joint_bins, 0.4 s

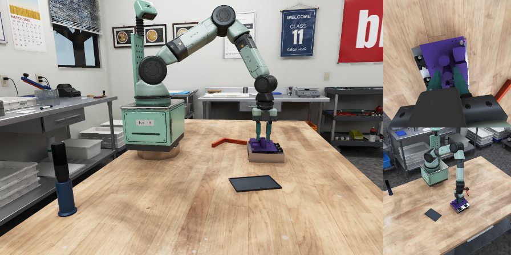R joints -25 52 -26 106 41 32 59, 466 13 91, -1 0 -100, -100 -5 1, 30. Camera 391 -1065 372, -21 95 -22, 98 21 -2

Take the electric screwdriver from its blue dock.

125 118 122 133 123 134 130 81
